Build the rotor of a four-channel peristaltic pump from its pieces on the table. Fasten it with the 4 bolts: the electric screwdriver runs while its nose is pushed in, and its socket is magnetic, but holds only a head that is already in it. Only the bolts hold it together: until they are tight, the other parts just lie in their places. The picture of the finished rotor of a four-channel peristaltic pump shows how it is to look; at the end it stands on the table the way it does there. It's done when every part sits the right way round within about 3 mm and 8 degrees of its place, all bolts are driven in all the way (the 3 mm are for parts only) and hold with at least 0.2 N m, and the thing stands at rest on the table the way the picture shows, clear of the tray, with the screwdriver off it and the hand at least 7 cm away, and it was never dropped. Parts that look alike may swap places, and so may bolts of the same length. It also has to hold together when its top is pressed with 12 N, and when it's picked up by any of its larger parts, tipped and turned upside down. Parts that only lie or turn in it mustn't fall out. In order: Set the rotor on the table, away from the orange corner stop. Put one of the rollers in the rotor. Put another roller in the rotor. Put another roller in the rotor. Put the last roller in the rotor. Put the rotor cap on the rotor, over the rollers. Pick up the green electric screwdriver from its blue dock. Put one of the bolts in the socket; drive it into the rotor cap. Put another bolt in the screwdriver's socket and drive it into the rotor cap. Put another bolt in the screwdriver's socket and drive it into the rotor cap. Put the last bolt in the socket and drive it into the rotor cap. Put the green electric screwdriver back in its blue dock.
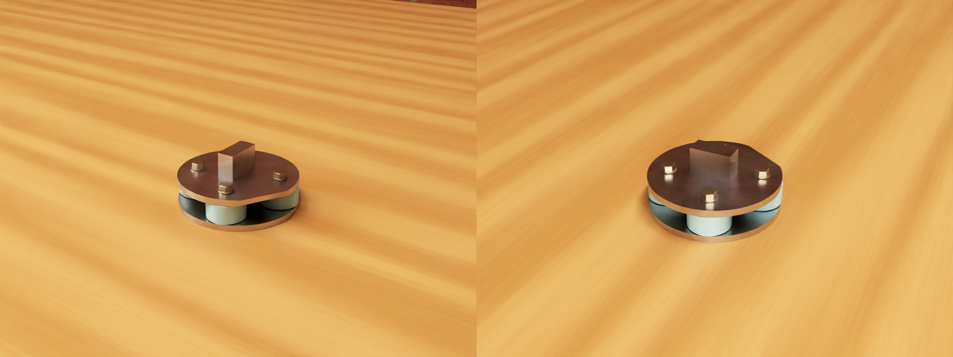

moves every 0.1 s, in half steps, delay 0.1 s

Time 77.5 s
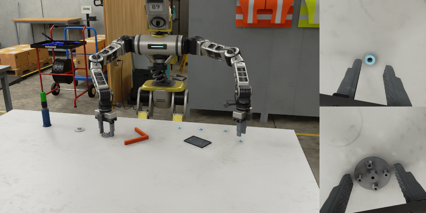C519 R429668639500600500581500441063e409587703 L599660616501600500568500573034e598576681

hold
hold
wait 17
R500500500500500500482
hold
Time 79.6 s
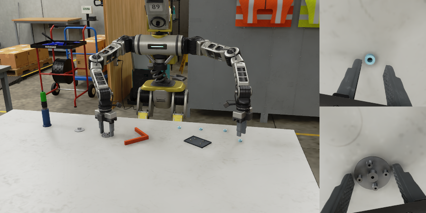C519 R429668639499600500581501441060e409587703 L599660616501600500568499573034e598576681

hold
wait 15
R500498500
R500492500
R500482500
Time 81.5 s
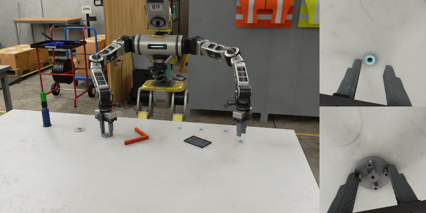C519 R429668639499600500581501441046e409586703 L599660616501600500568499573034e598576681

R504472501500498500500
R513468506500492500500
R527470515500482500500
R543478523500468500500
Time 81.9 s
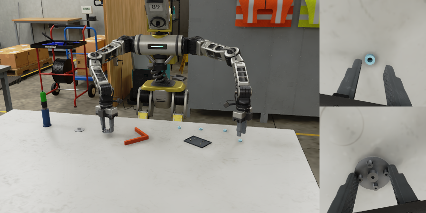C519 R432661640499600500585500447046e406583703 L599660616501600500568499573034e598576681

R560488530502456501500
R572494536502450501500
R580498539500446500500
R581500541501444498500
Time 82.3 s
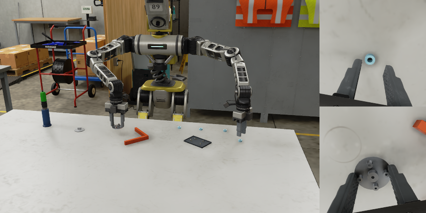C519 R447660647499600500598501481046e407581703 L599660616501600500568499573034e598576681

R581500543501444498500
R581500543500444500500
R579500541500444500500
R579500541502444501500
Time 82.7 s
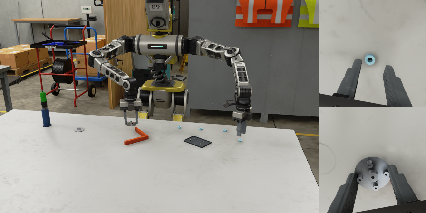C519 R464660657499600499597501523046e412581700 L599660616501600500568499573034e598576681

R579500541500444500500
R577502540500446500500
R574504539501450498500
R561512533501458498500
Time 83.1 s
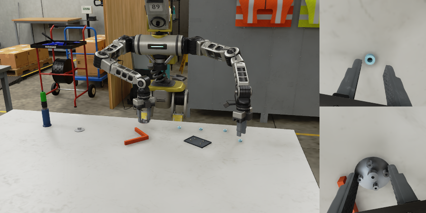C519 R481660665500600500580501560046e420582697 L599660616501600500568499573034e598576681

R545520523500468500500
R529528514500480500500
R513530506500490500500
R504526501
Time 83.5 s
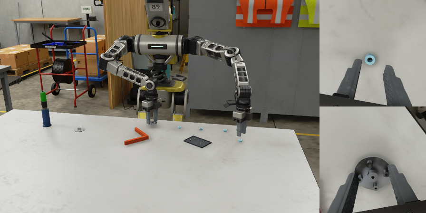C519 R488665669499600500568501573046e426585695 L599660616501600500568499573034e598576681

R500518500
R500512500
hold
R500502500
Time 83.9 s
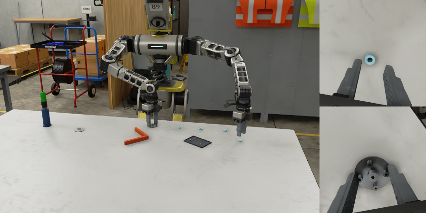C519 R488668669499600500568501573046e426587696 L599660616501600500568500573034e598576681

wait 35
R500502500500500500514
R500502500500500500511
hold
hold
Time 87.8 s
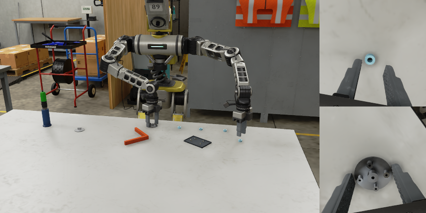C519 R488669669499600500568501573057e427587696 L599660616501600500568499573034e598576681

L500500500500500500503
R500494500 L501506498
R500486500 L501512498500500500492
R496476499500504500503 L499520496
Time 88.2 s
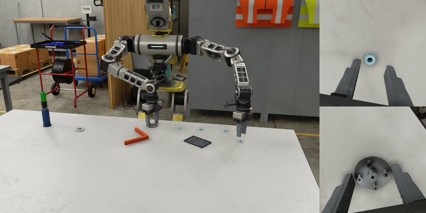C519 R488667669500600500568501573057e426586695 L599662616501600500568499573032e598577681

R489468496500508500493 L499528491500500500496
R472466495500518500500 L499530491
R456472494500530500480 L499526496
R439482493500544500500 L501516498
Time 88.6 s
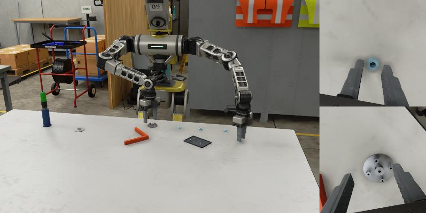C519 R482660668500600499578501563060e420582697 L599667614501600501568499573028e593582679

R425492492500554500472 L500508500
R416498492500558500500
R416498492502560501487e444488528 L500500500
R415498489502560501500
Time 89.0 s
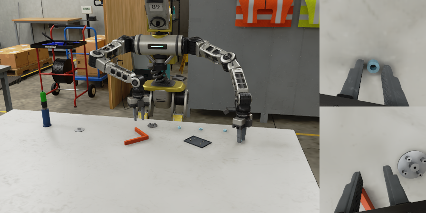C519 R465659666499600500597501525030e408580702 L599668614501600500568499573028e593582679

R415496489500560500500
R415498491500560500500
R416498492500558500500
R416498492500558500500
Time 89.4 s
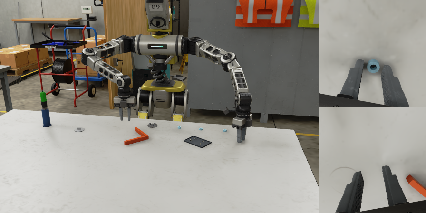C519 R449659664500600500599500485030e399579708 L599668614501600500568499573028e593582679

R416498492500560500500
R415498491500560500500
R415498489500560500500
R415498489500560500500
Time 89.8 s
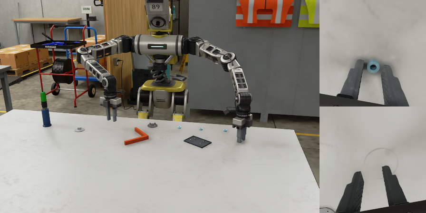C519 R428658662500600500579500439030e389578718 L599669614501600500568499573028e593582679

R417498490502558501500
R417498490501558503500
R415498489499560502500
R415498491500560500500
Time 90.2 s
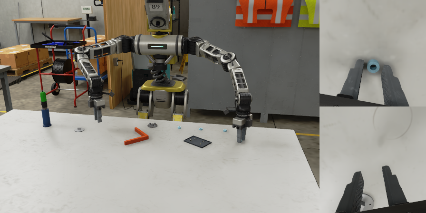C519 R410658660499600500544501410030e385578723 L599669614501600500568499573028e593582679

R415498491500558500500e489494513
R423498492500552500500
R435496491499546502500
R455498496499534502500 L500500500
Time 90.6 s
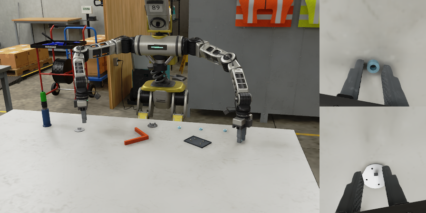C519 R393657658500600501506501400030e383578725 L599668614501600500568499573028e593583679

R472500497500520500500
R486500498500510500500
R496500499
hold
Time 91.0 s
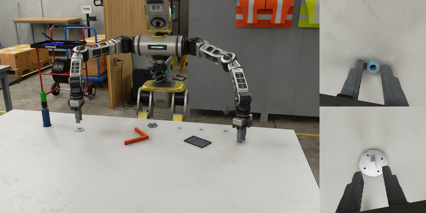C519 R389657657500600501496501400030e383578725 L599669614501600500568499573028e593583679

hold
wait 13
L500500500500500500472
hold
hold
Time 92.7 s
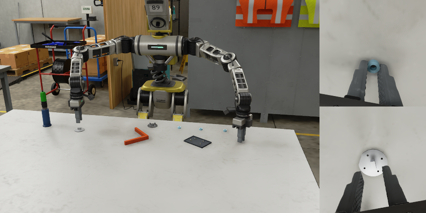C519 R389657657499600500496500400030e383578725 L599669614501600500568499573017e593583679

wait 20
L500494500
L498486499
L495474503
L487466506501502503500
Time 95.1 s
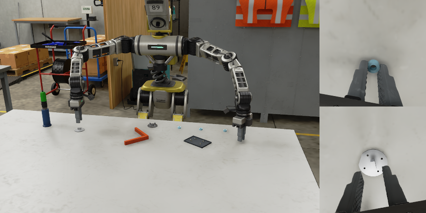C519 R389657657499600500496500400030e383578725 L598667614501600500568499573017e594582679

L472466514503500503500
L453474522504500506500
L432486533506500506500e514474509
L417496540508500509500
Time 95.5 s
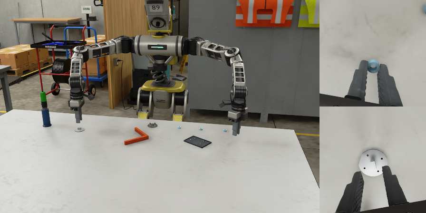C519 R389657657499600500496500400030e383578725 L588660619497600503568500573017e599575682

L410500542510500509500
L410502542510500509500
L408502543509500511500
L410502544509500511500e492494493
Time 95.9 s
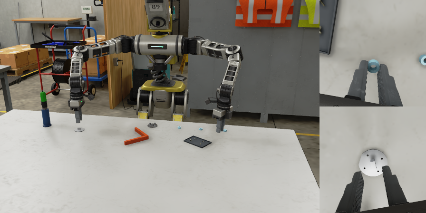C519 R389657657499600501496500400030e383578725 L569660628490599509568500573017e599573682

L410502544510500509500
L410500542510500509500
L412500543509500511500
L412500543509500511500
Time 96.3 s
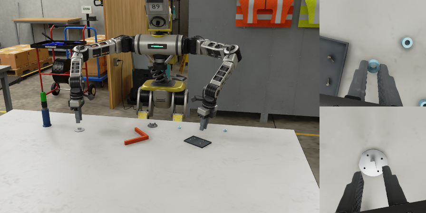C519 R389657657499600501496500400030e383577725 L549661637483597516568500573017e596573680

L410500542510500509500
L409500542510500509500e468502481
Re499504502 L410500542510500509500
L412500543509500511500e468506481
